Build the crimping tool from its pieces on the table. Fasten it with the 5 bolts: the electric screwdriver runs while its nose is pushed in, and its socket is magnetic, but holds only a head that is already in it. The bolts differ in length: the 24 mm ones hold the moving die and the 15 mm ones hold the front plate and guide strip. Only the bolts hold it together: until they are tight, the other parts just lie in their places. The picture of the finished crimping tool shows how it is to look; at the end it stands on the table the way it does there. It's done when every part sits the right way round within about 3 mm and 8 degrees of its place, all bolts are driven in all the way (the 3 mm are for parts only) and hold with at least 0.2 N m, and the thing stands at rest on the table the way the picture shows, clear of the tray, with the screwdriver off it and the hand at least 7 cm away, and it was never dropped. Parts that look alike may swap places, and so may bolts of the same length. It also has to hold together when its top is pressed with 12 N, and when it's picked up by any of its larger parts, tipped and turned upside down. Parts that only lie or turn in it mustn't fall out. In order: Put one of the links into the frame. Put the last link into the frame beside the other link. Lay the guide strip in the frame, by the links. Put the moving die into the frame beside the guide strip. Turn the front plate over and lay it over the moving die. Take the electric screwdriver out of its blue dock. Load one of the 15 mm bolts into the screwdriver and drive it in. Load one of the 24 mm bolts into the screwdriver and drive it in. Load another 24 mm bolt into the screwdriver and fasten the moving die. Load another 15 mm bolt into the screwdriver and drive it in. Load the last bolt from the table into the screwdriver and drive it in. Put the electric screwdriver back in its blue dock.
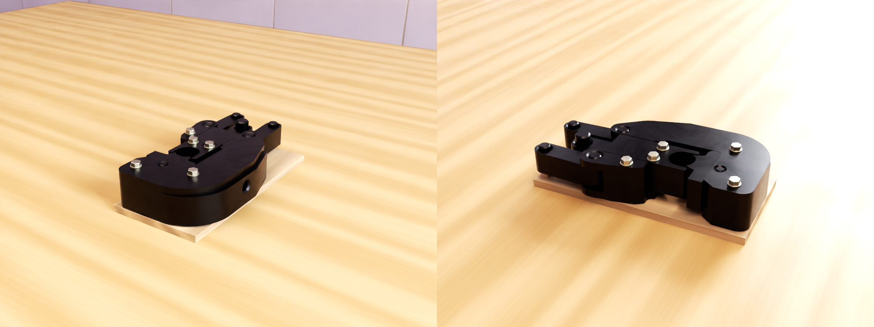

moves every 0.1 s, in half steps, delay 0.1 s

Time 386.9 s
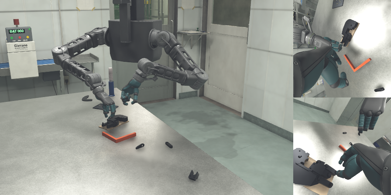C517 R448653656498600495577499436019t516529625i523564625m506564625r490542561e368579734 L479629632487578438572465440016t518475607i517431607m507457574r490460566e575608684

Rm500501500r500499504
hold
hold
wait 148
B501499503
B504497511
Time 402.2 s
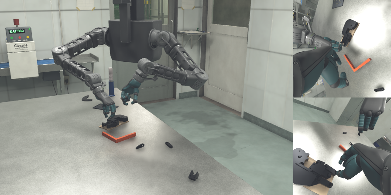C517 R448653656498600495577499436020t515529625i523564625m506565625r490541566e368579734 L479629632487578438572465440016t518475607i517431607m507457574r490460566e575608684

B507495522
B510492533
B513489542
B515487550
B517484558
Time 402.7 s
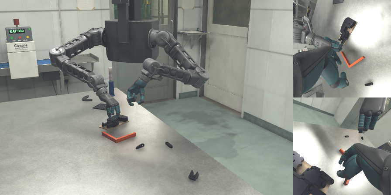C517 R456653650498600495584499445020t515529625i523564625m506565625r490541566e367579721 L489629630494578437578465449016t518475607i517431607m507457574r490460566e578608691

B519481565
B520478570
B520475575
B520473578
B519471579
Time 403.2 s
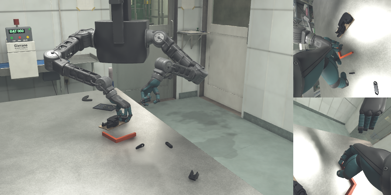C517 R472653642500600495595499469020t515529625i523564625m506565625r490541566e369579688 L510629631510578438589465471016t518475607i517431607m507457574r490460566e580608713

B516470579
B514470578
B512470575
B510471571
B508474566
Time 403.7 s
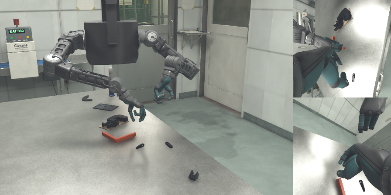C517 R491653644501600495600499501020t515529625i523564625m506565625r490541566e380579651 L530629645529578444594465500016t518475607i517431607m507457574r490460566e570608747

B505477560
B503480552
B502483543
B501486534
B500490524
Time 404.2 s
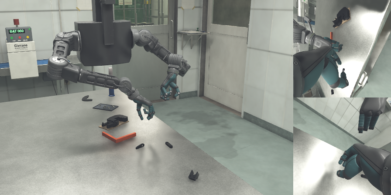C517 R500653649502600495598499518020t515529625i523564625m506565625r490541566e389579638 L538629657539578450592465517016t518475607i517431607m507457574r490460566e561608763

B500495513
hold
hold
hold
hold
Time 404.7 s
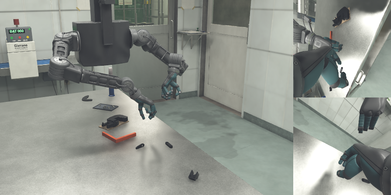C517 R502653651502600495598499521020t515529625i523564625m506565625r490541566e392579635 L540629660540578452591465520016t518475607i517431607m507457574r490460566e557608768

hold
hold
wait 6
Ri500501501
Rt500495501i500508502m500495497
Rt500482502i498521503m499484484
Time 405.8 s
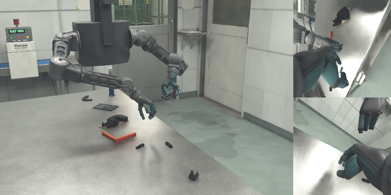C517 R502653651502600495598499521020t515529625i524565626m506564625r490541566e391579635 L539629660540578452591465520016t518475607i517431607m507457574r490460566e557608768

Rt500469501i494532500m500478465
Rt500466498i495531497m500486459
Rt500475496i494520495m501495470
hold
Rm501500495
